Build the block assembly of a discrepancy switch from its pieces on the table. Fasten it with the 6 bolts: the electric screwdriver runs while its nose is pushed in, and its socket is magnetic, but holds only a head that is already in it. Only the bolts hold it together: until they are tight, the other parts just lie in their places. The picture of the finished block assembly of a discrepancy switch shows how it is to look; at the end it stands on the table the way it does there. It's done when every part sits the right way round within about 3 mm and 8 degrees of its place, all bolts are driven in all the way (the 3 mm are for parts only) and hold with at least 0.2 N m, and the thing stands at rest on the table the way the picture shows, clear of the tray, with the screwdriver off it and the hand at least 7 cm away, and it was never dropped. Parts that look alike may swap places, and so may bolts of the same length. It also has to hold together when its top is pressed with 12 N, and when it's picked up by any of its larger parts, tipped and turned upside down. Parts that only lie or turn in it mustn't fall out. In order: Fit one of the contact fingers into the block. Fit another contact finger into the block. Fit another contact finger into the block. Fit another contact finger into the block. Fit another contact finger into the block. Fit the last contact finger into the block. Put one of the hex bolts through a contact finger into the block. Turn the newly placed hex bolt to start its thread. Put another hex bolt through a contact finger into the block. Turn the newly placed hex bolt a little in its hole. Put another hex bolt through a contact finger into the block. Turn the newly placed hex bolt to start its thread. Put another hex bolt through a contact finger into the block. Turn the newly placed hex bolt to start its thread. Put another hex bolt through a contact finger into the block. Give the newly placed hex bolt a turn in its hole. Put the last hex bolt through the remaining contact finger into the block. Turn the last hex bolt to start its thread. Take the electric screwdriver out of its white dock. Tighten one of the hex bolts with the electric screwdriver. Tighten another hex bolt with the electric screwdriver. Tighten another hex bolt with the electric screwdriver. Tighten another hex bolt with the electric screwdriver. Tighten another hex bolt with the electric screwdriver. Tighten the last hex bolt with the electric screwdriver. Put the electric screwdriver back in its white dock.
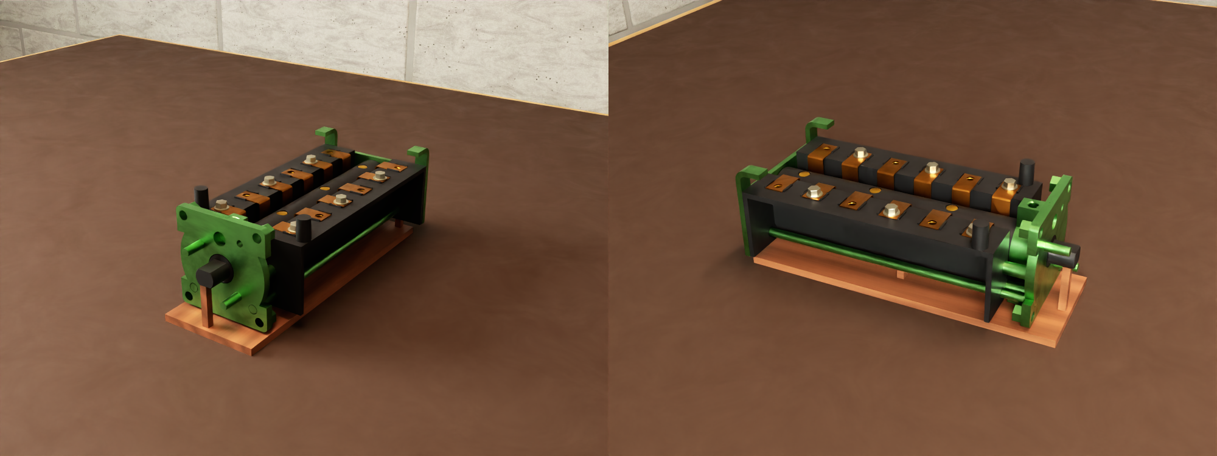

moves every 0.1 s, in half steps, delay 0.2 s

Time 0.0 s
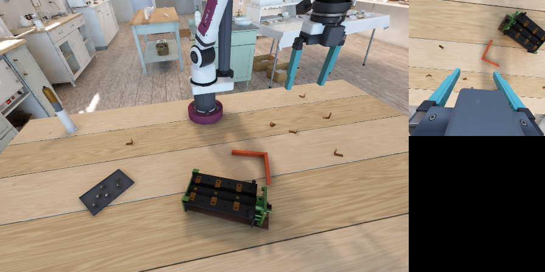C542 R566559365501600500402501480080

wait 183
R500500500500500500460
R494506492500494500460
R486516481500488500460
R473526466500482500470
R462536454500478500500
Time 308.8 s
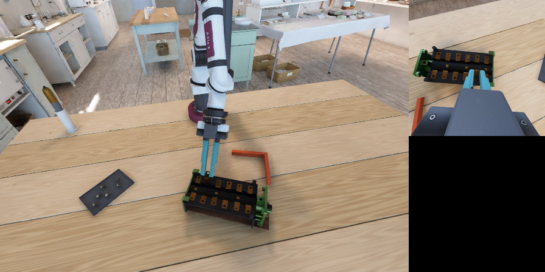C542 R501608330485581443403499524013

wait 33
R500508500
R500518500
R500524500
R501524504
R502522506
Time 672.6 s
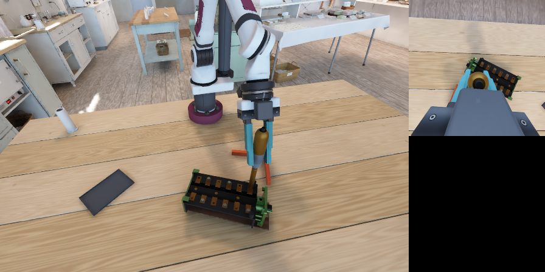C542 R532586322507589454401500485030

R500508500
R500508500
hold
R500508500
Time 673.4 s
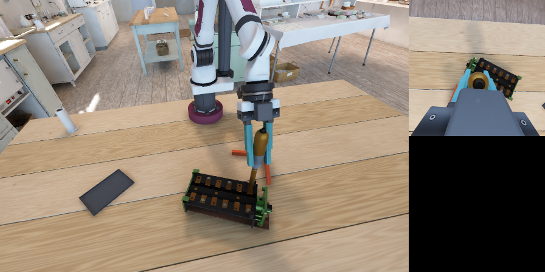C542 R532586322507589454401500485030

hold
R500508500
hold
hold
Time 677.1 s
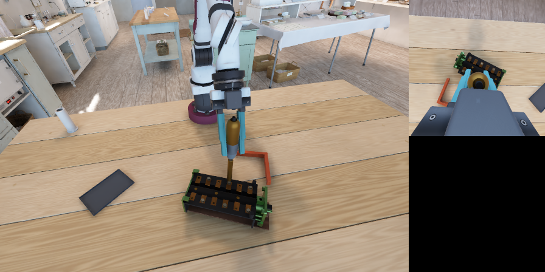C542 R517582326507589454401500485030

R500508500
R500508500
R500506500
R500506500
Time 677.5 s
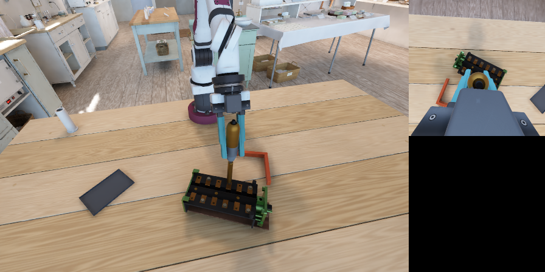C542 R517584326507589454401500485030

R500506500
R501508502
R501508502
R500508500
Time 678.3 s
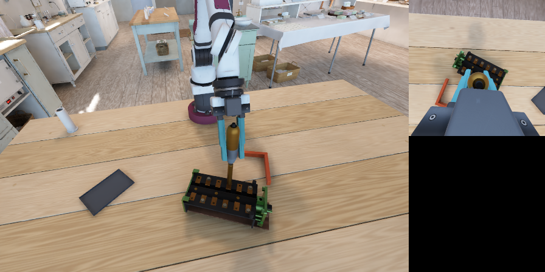C542 R517585326507589454401500485030

R500506500
R500508500
hold
R500508500
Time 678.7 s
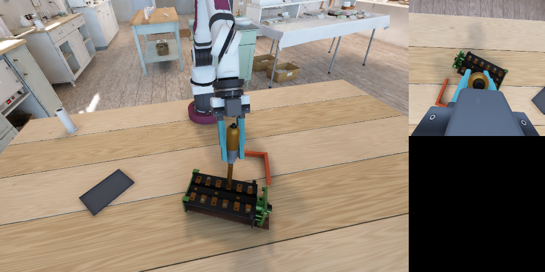C542 R517586326507589454401500485030

hold
hold
R500508500
hold
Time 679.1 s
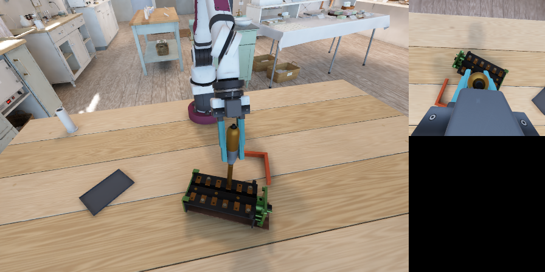C542 R517586326507589454401500485030

R500508500
hold
hold
R500508500
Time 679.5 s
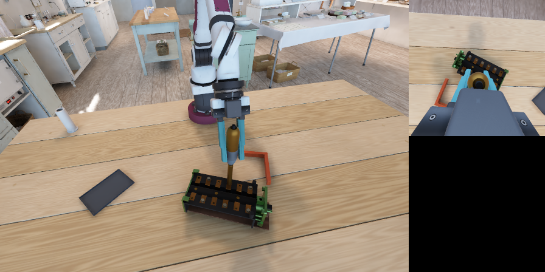C542 R517586326507589454401500485030

hold
hold
hold
hold
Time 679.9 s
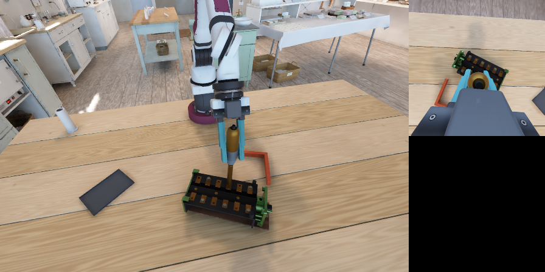C542 R517587326507589454401500485030

hold
hold
hold
R500506500
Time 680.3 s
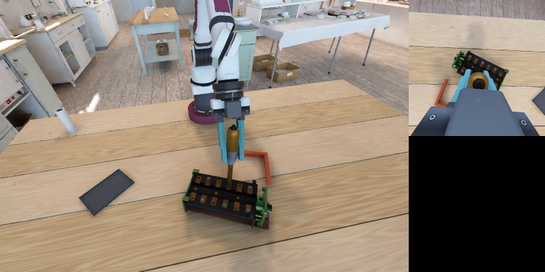C542 R517587326507589454401500485030

hold
hold
hold
hold
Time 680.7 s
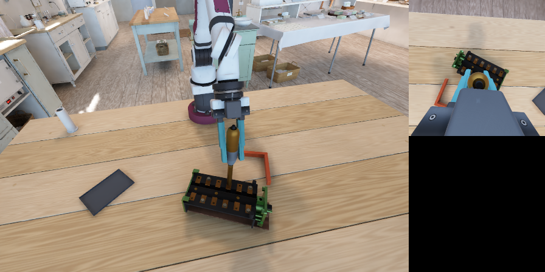C542 R517587326507589454401500485030

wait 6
R500504500
R500496500
R498488501
R494478502
R482466503
R457476509
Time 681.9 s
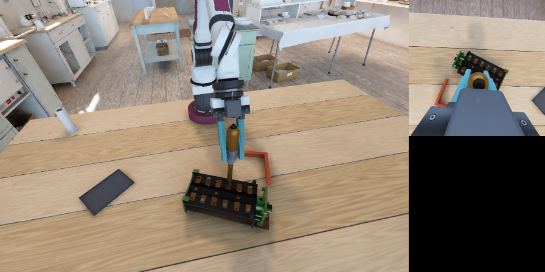C542 R517585326507589454401500485030

R437488516
R440498516
R453500514
R474500509
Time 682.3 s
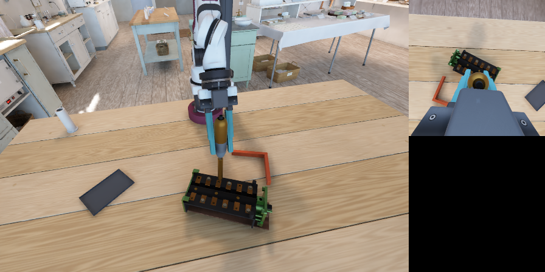C542 R507581329507589454401500485030

hold
hold
hold
hold
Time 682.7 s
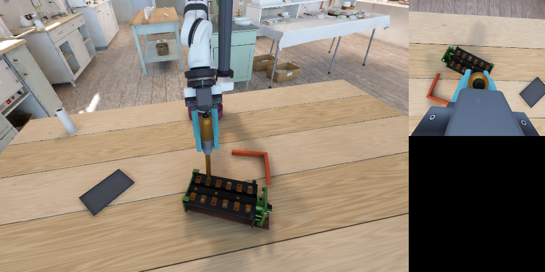C542 R502581330507589454401500485030

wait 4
R499504498
R499508498
R500508500
R500508500
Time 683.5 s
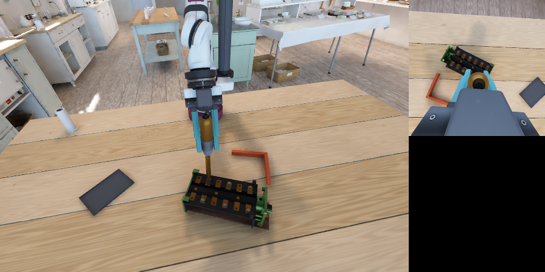C542 R502582330507589454401500485030

R500508500
R500506500
R500506500
R500506500
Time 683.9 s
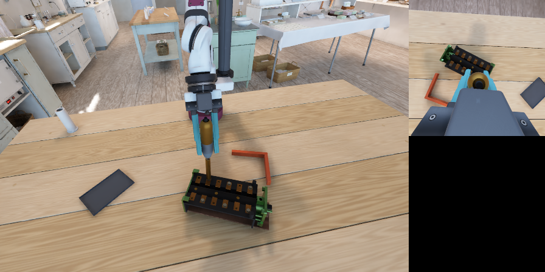C542 R502584330507589454401500485030

R500508500
R501508502
R501508502
R501508502
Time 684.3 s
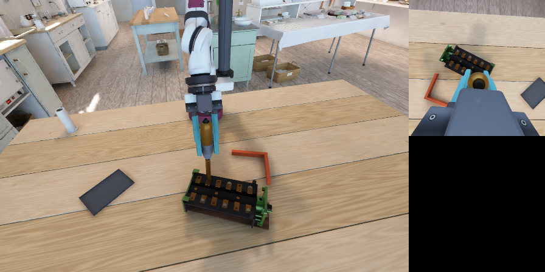C542 R502585330506589454401500485030

R500508500
R500506500
hold
R500506500
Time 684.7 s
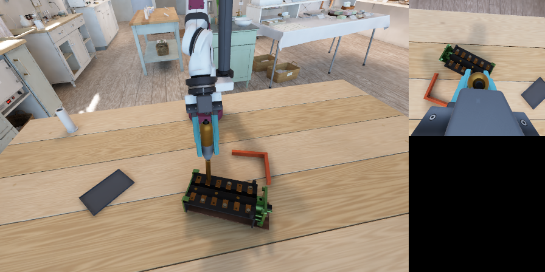C542 R502585330507589454401500485030

hold
R500508500
hold
hold
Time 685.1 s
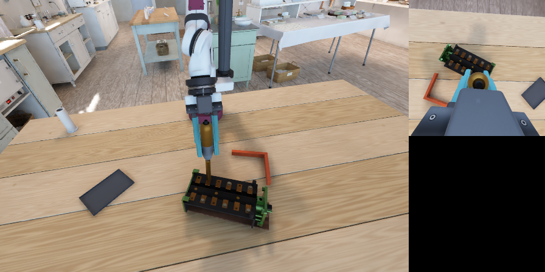C542 R502586330507589454401500485030

R500506500
R500508500
hold
R500508500
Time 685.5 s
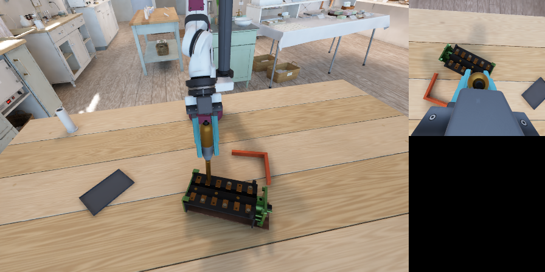C542 R502586330507589454401500485030

hold
hold
R500508500
hold
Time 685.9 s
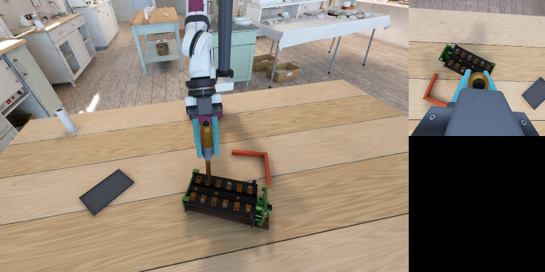C542 R502586330507589454401500485030

hold
hold
hold
hold
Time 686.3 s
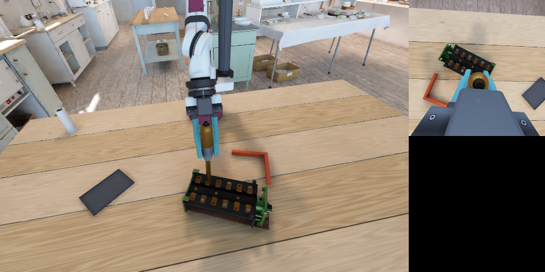C542 R502587330507589454401500485030

hold
hold
hold
hold
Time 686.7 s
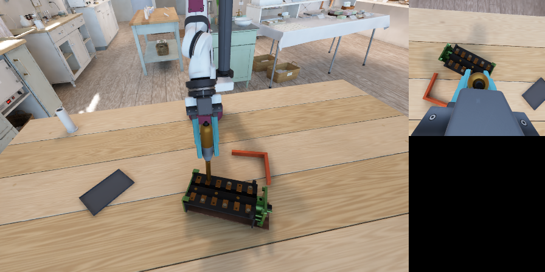C542 R502587330507589454401500485030

hold
hold
hold
hold
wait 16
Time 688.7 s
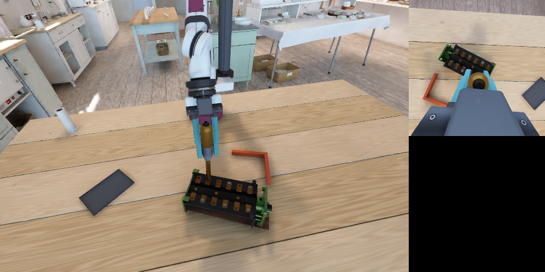C542 R502587330507589454401500485030

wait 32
R500498500
R497478500500504500500
R481464501500510497500
R448454503499522496500
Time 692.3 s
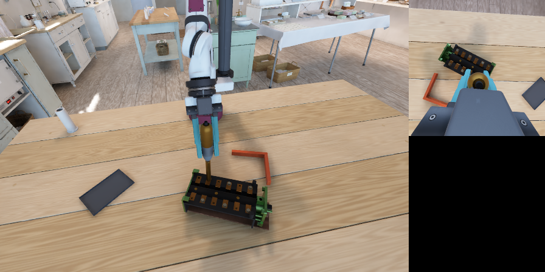C542 R502586330507589454401500486030

R422456505500528497500
R406462506500528500500
R398470509500528500500
R398474512501528502500
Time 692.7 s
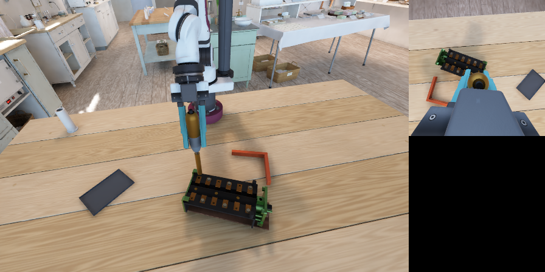C542 R490577330502589454400503501030

R397476515500526503500
R397480518500526503500
R396482521501526504500
R397484525502524503500
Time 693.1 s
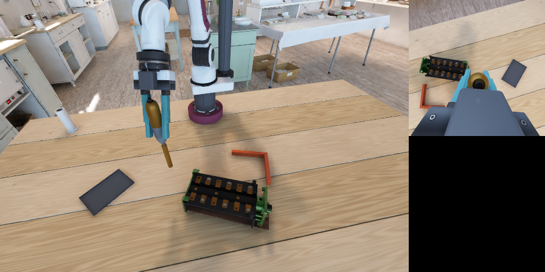C542 R467571333493589454402504521030

R397484528501522502500
R398486529500522503500
R400486533501524504500
R401488537502524503500
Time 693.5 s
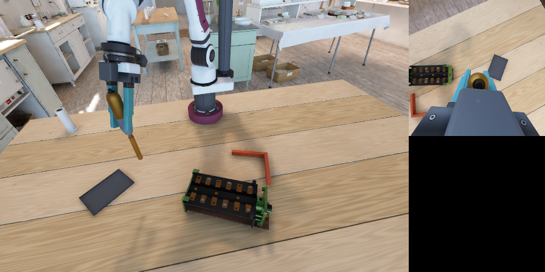C542 R445568339485589456407503537030

R402488541502522503500
R401488544501522504500
R402488546501522504500
R406488548502520503500
